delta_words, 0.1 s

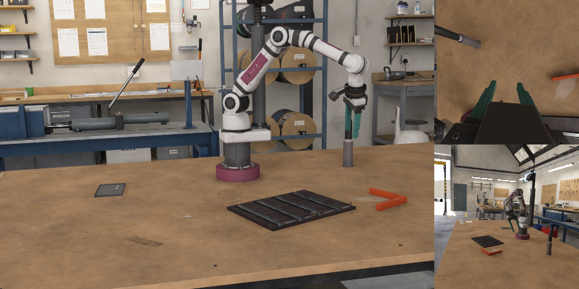R 459 252 1580, 5 93 37, 22 36 -91, 46. Camera 447, -1 18 98, 100 3 0

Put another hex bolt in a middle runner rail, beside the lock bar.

R left 23 down 4 near 31 cw 11 tipleft 4
